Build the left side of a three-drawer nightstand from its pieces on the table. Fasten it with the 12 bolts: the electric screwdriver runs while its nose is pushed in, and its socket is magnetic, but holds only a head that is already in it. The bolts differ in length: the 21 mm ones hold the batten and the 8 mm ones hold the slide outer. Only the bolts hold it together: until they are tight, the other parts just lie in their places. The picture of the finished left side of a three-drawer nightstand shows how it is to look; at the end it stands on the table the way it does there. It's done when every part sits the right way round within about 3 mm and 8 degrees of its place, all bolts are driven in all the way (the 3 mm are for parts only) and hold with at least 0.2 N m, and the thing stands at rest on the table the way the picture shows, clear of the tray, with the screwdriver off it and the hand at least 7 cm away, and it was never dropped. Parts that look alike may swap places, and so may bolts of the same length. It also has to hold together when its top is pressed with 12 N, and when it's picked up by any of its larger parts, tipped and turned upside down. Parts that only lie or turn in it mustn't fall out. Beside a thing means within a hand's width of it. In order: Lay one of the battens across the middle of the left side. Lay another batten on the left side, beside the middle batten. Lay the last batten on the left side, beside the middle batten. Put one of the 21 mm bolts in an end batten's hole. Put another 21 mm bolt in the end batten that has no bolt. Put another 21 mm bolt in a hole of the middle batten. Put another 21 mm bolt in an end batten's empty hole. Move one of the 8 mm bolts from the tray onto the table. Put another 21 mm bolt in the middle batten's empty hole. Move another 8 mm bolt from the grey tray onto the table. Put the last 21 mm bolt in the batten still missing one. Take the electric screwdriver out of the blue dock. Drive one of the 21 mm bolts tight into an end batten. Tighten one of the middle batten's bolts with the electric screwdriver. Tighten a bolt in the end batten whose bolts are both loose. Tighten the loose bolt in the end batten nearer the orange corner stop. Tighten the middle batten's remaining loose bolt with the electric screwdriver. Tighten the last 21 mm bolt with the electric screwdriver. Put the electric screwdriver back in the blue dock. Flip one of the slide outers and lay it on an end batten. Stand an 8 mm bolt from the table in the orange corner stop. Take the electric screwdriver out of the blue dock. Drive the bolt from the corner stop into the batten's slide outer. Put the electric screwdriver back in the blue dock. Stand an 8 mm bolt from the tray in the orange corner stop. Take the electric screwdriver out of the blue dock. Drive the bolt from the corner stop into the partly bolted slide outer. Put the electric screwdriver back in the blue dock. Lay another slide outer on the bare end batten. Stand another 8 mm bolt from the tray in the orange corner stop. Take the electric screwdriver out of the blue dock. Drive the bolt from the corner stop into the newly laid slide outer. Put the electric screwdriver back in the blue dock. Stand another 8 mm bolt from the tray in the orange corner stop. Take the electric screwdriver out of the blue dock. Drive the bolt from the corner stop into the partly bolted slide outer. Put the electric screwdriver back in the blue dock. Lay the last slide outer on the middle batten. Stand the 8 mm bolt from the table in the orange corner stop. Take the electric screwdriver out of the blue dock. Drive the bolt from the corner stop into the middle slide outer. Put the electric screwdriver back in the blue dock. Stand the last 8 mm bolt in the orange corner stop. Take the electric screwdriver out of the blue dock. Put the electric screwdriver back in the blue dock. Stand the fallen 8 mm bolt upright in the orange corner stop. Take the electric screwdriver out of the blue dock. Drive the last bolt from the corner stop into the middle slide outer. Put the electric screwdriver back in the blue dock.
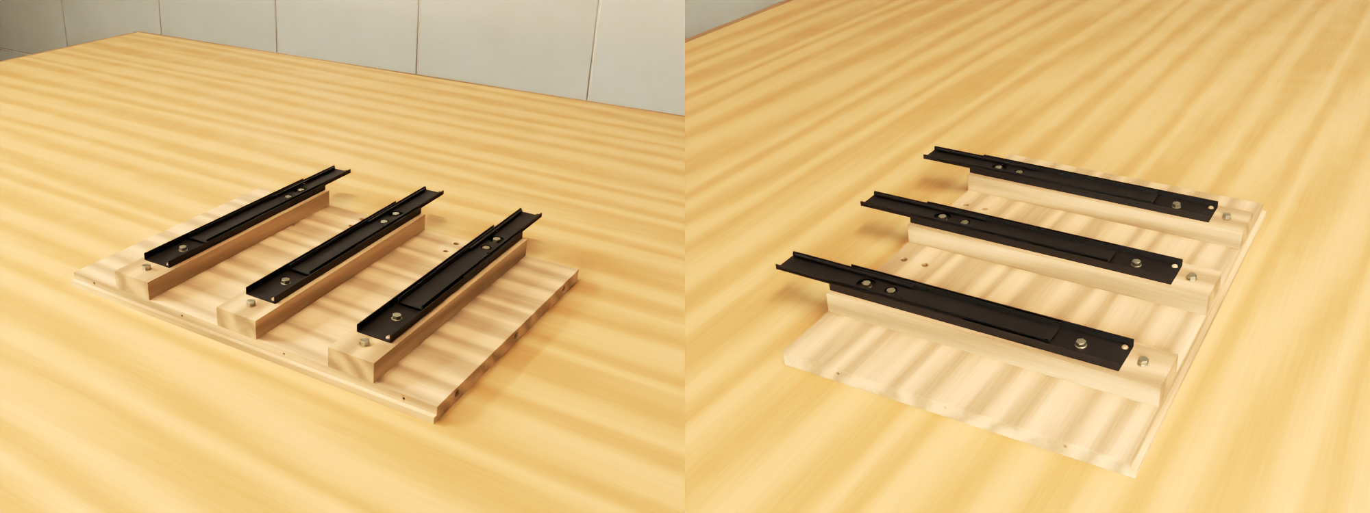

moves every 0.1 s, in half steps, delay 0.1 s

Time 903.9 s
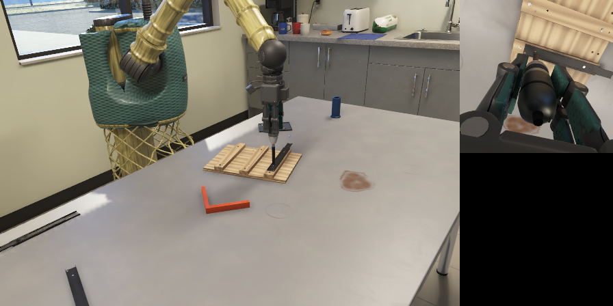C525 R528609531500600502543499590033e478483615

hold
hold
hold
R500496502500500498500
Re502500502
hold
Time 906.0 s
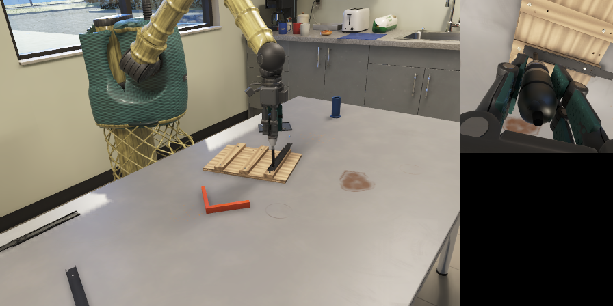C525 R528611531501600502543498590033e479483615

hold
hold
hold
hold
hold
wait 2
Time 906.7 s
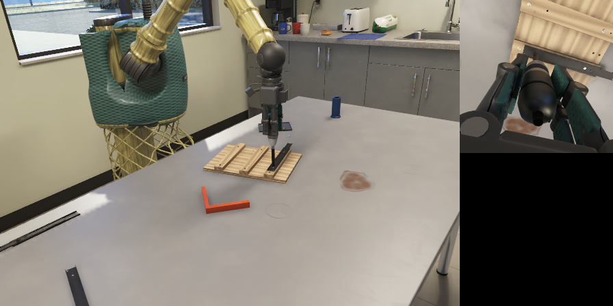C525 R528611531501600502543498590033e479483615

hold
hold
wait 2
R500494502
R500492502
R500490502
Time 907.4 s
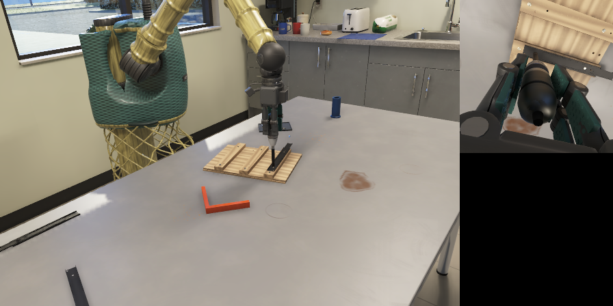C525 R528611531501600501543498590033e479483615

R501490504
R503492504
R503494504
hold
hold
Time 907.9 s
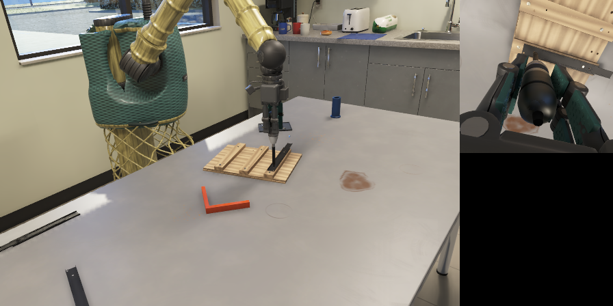C525 R529609531501600502543498590033e478483616

hold
hold
hold
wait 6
R500498502
R500500502
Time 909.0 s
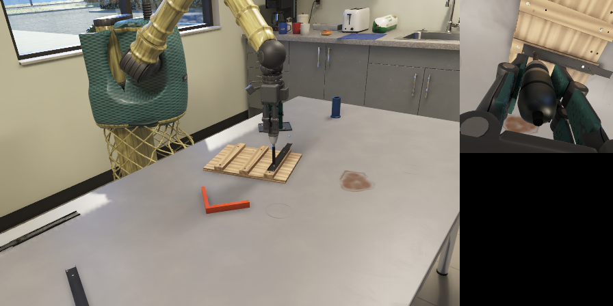C525 R529609531501600502543498590033e478483616

R500500502
R498500502
R498500500
R500500500
R500496502
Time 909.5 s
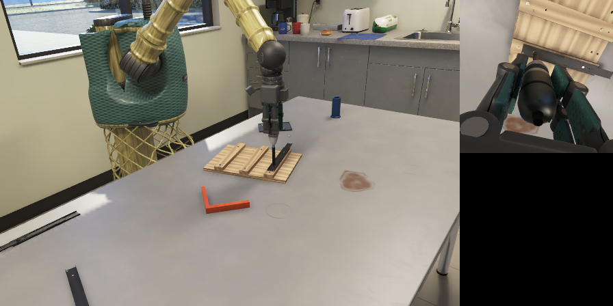C525 R529610531501600502543498590033e479483615

hold
hold
hold
hold
hold
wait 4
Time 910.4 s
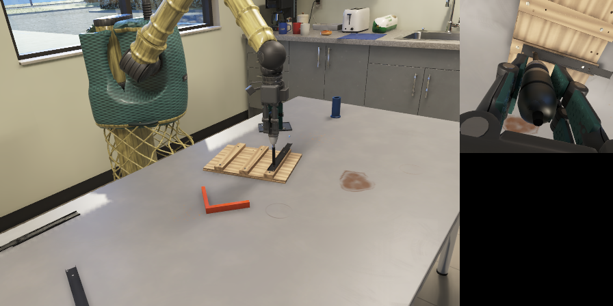C525 R529610532501600502543498590033e479483616

hold
R500496500
R500494500
R498494500
R498494498
R498496498
R498498498
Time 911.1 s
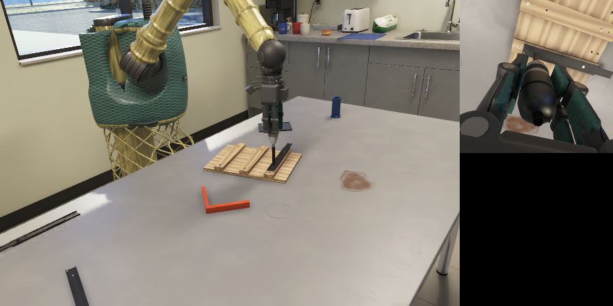C525 R528609531501600502543498590033e478483615

hold
hold
R498496502
hold
hold
hold
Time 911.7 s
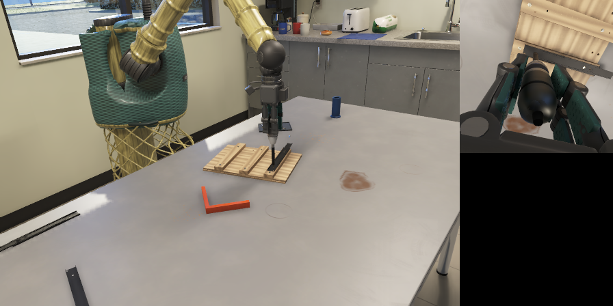C525 R528610531501600502543498590033e478483615

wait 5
R500498502
hold
R500500502
R500502500
hold
R500498502
R500498502
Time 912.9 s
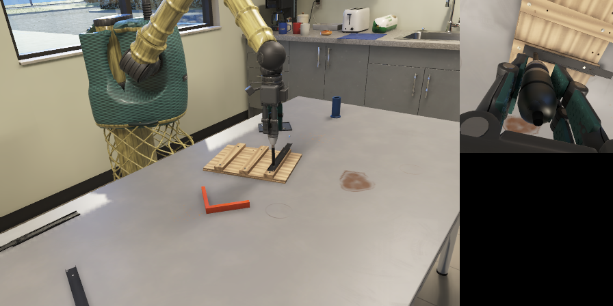C525 R528610531501600502543498590033e478483615

hold
R498498500
hold
hold
hold
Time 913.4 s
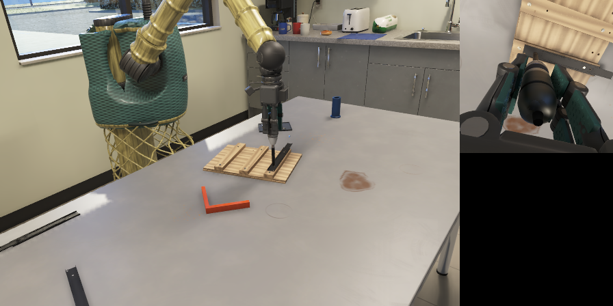C525 R528610531501600502543498590033e478483615

hold
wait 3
R500496500
hold
R500494502500500502500
hold
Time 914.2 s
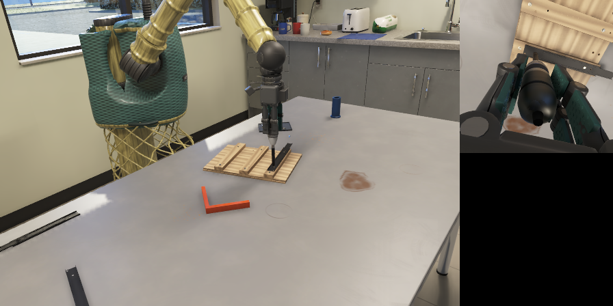C525 R528610531500600502543498590033e478483615

hold
hold
hold
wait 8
R500498502
R498500502
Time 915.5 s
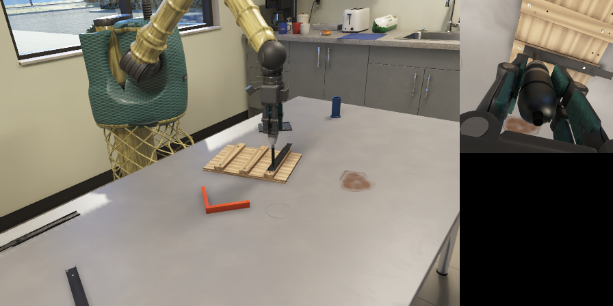C525 R528610531500600502543498590033e479483615

hold
R498498502
R500500502
hold
R500500500
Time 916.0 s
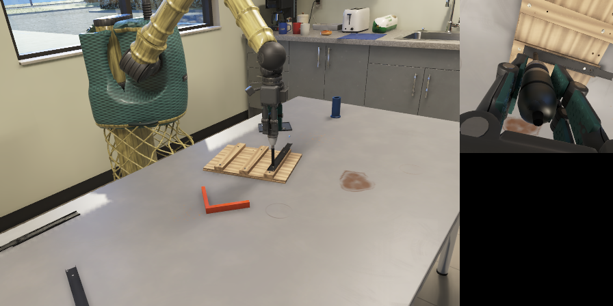C525 R528611531500600502543499590033e479483615

R500500500
R500500502
R500496502
hold
hold
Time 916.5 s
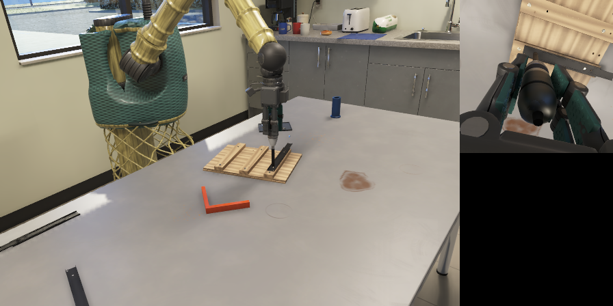C525 R528611531500600502543499590033e479483615

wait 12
R500498500
R498500500
R498502500
hold
R500502502500502500500
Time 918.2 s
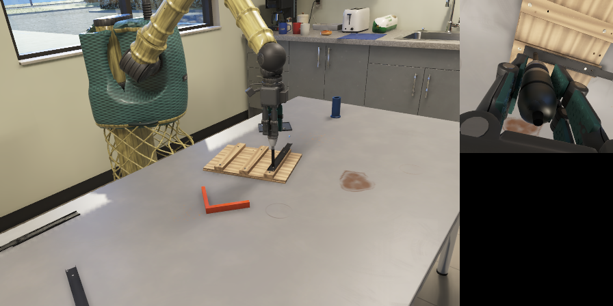C525 R528611531500600502543499590033e479483614

R500504502
R500506502
hold
R498506502
hold
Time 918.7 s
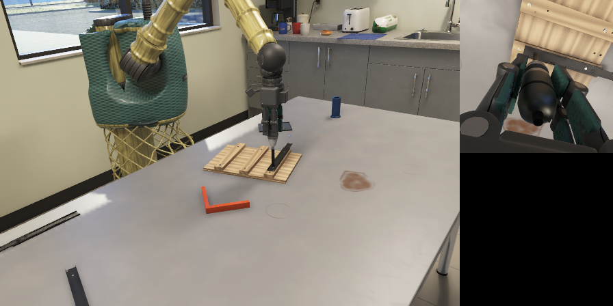C525 R528611531500600501543499590033e479484615

hold
hold
R498506500
hold
R500504500
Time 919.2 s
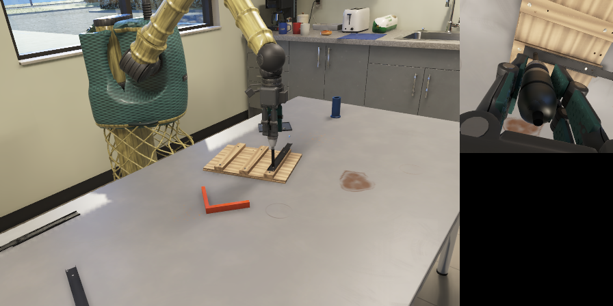C525 R528612531501600501543499590033e479483614

hold
R502504502
R503506504
hold
hold
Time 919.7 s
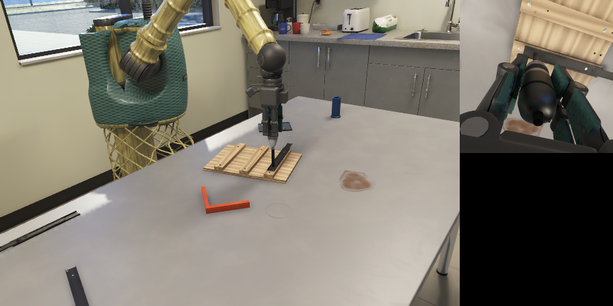C525 R528612531500600501543499590033e480484615

R498504502
hold
hold
R498506500
hold
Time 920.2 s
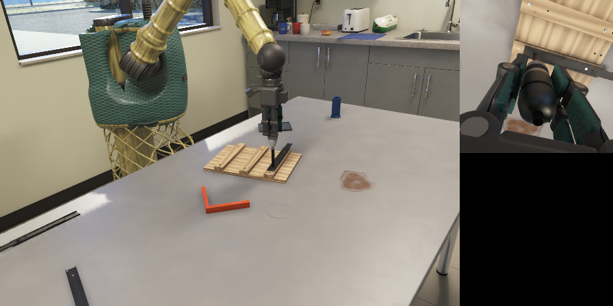C525 R528612531500600501543499590033e479484615

hold
hold
R500506502
hold
hold
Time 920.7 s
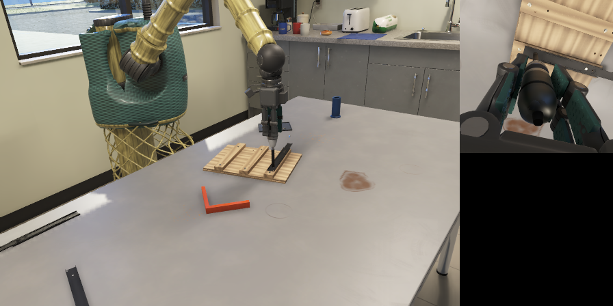C525 R528612531501600501543499590033e479484615

R500506502
hold
hold
hold
hold
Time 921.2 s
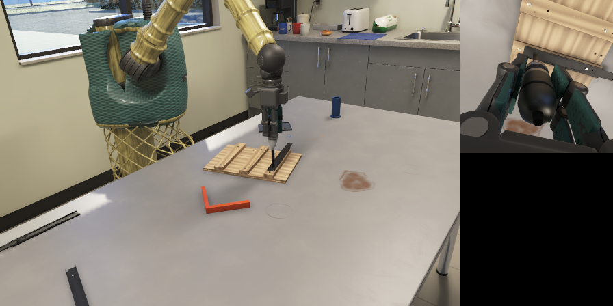C525 R528612531500600501543499590033e479484615

R500506500
hold
hold
R500504500
hold
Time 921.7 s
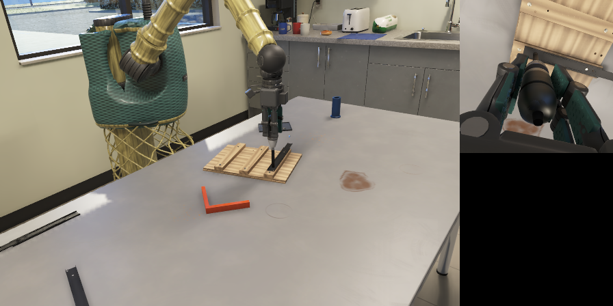C525 R528612531500600501543499590033e479484614

hold
R498506500
hold
hold
R500506502
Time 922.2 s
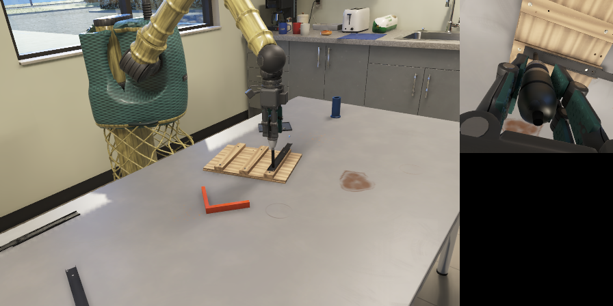C525 R528612531500600501543498590033e479484614

hold
R500506502
hold
hold
R500506502
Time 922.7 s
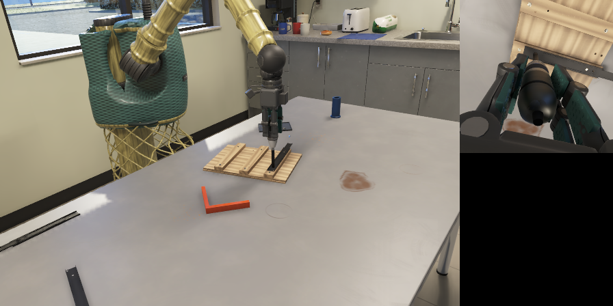C525 R528613531500600501543499590033e479484614

hold
hold
hold
hold
hold
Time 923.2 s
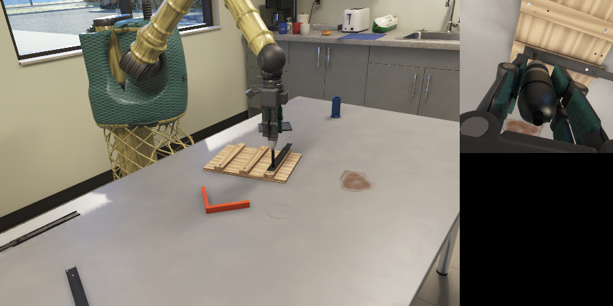C525 R528613531500600501543499590033e479484614

hold
hold
hold
hold
hold
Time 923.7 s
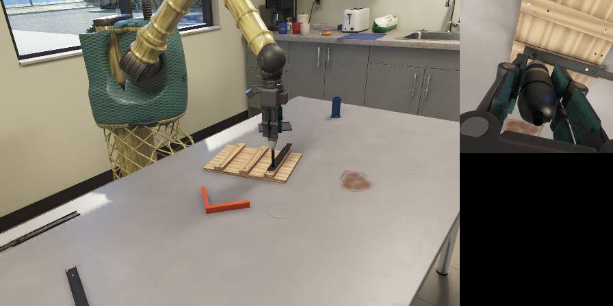C525 R528613531500600501543499590033e479484614

hold
hold
hold
R498504502502498500500
R498500502502494500500
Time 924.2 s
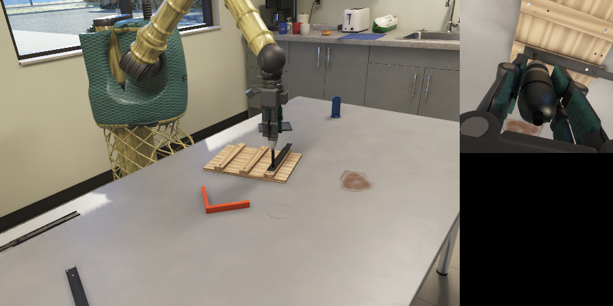C525 R528613531500600501543499590033e479484614

R498498502502494500500
R500500502
R500498502
R500494500
R500490500
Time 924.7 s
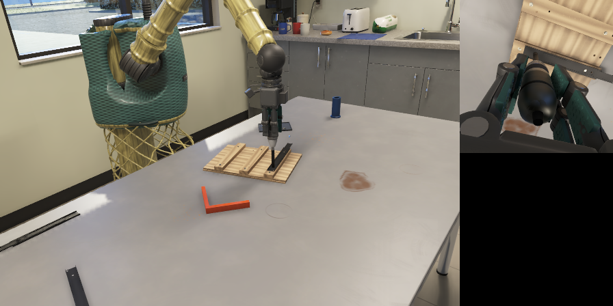C525 R528612531500600501540499591033e478483614

R500486502
R500484502
hold
hold
hold
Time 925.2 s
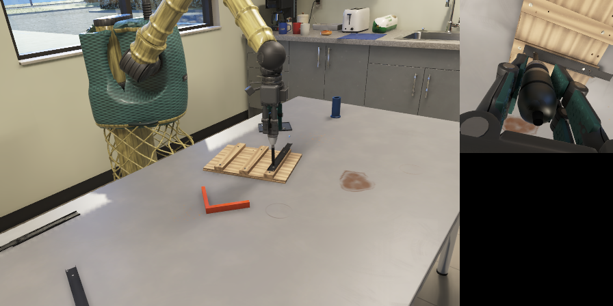C525 R528610531500600502540498591033e478483614

hold
hold
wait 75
R500492502500498500500
R501488504
R503480510500494500500
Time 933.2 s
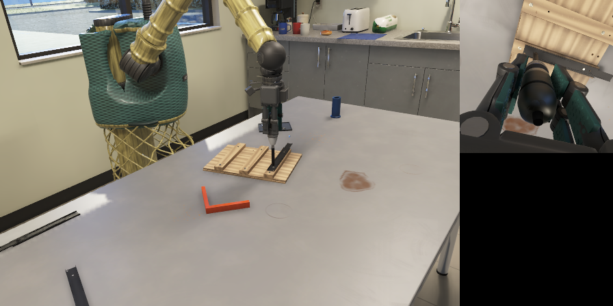C525 R528609531500600502540498592033e477482614

R509470517500488500500
R516460528500482500500
R526456539500476500500
R535454549500470500500e493480535
R543452558500466500500
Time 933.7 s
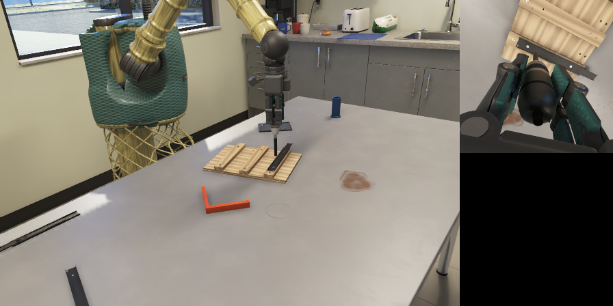C525 R532602536500600502527498596033e474478618

R548454570500462500500
R552456579500460500500
R555464587500460500500
R558474591500460500500e500490540
R558478591500460500500
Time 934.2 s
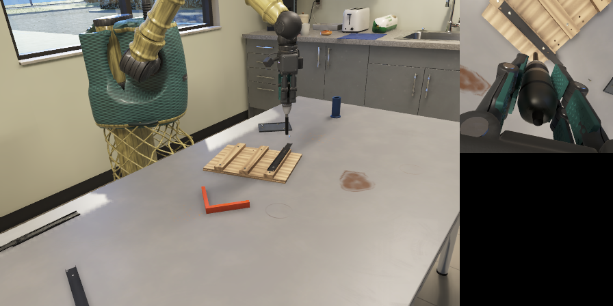C525 R547590559499600501487499599033e472472632

R557480589502462500500
R557482589502462500500e504498530
R559484586502462500500
R561488588500462500500
R561490586500462498500e516506528
